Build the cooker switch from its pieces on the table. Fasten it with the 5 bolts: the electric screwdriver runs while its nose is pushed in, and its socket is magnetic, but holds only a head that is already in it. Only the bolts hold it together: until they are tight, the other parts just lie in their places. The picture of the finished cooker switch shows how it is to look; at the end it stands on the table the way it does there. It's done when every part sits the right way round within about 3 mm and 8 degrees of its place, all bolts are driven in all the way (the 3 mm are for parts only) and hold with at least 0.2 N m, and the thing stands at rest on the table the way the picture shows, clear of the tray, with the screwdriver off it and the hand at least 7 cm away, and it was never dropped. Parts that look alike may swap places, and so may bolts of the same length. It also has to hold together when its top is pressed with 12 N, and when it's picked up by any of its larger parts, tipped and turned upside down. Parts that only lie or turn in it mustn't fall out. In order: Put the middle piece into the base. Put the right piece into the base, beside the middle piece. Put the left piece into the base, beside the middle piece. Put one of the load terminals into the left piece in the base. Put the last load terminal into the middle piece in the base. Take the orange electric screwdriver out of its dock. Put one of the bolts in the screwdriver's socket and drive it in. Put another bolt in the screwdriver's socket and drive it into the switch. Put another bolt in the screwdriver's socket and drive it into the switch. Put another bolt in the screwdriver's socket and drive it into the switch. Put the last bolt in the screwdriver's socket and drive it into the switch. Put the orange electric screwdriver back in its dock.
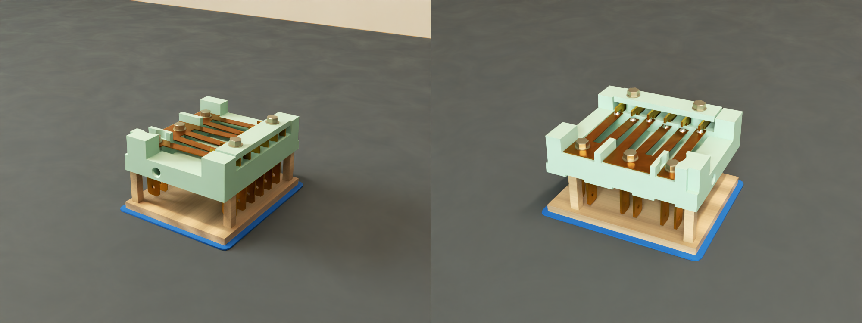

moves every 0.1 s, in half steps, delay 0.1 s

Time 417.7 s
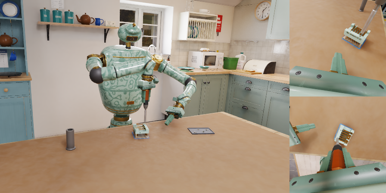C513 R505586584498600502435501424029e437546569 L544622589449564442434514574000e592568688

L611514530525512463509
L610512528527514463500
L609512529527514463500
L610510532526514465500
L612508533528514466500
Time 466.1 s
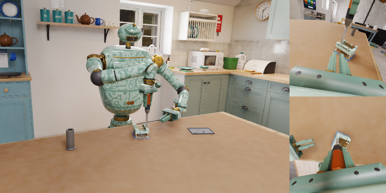C513 R508589573498600502435500424029e438549570 L530617592435521427425500567011e580590701

hold
hold
hold
hold
hold
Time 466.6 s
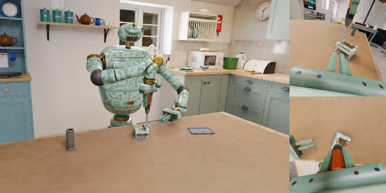C513 R508589573498600502435500424029e438549570 L530617592435521427425500567011e580590701

hold
hold
L496498498
R501506503 L489498495
R501508503 L480500491
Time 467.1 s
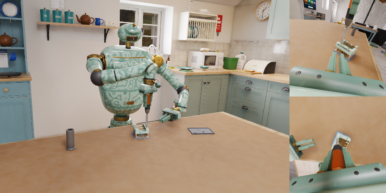C513 R508589573498600502435500424029e439549570 L530617591435521427425500566011e579590700

R501508503e501518503 L471500486
R499508502 L467498481
R499510502 L467498481
L468500482
L468500482
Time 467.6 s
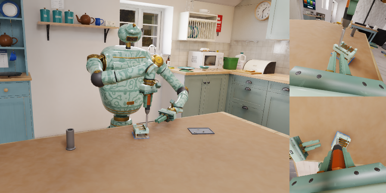C513 R508590573498600502434500424029e439551570 L522617587435521427425500567011e578591694

R499508502 L470500485500500500497
L468496484
R499508502 L467498481500500500497
L467500480
L467502480
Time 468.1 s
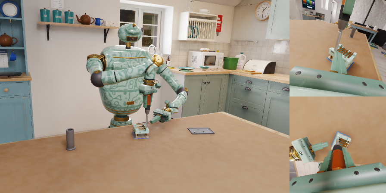C513 R508590573498600502435500424029e439551570 L513617582435520427425500567000e576591687

R499508502 L467500480
L474504485
R499508502 L482508490
R499510502 L491512496
L497510501
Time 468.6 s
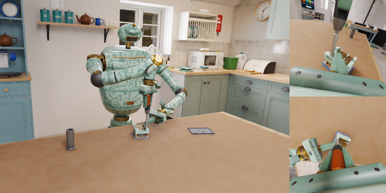C513 R508591573498600502435500424029e439552570 L506618578435520427425500567000e573592682

L499506502
hold
hold
hold
hold
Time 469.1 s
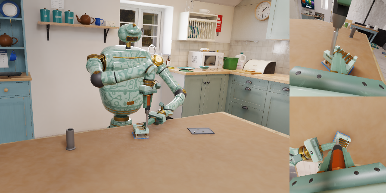C513 R508591573498600502435500424029e438552570 L506619578435520427425500567000e572593682

hold
hold
hold
hold
hold
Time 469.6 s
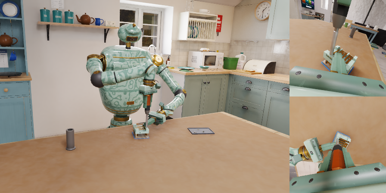C513 R508591573498600502435500424029e438552570 L506619578435520427425500567000e572593682

hold
hold
hold
hold
hold
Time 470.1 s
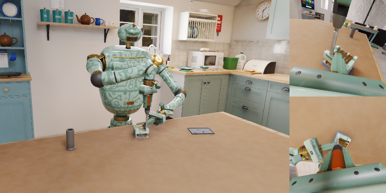C513 R508591573498600502435500424029e438552570 L506619578435520427425500567000e572593682

hold
hold
hold
L500502500
L498504499
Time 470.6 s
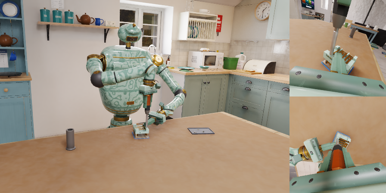C513 R508591573498600502435500424029e438552570 L506619578435520427425500567000e572593682

L499504502
hold
hold
hold
L501504498
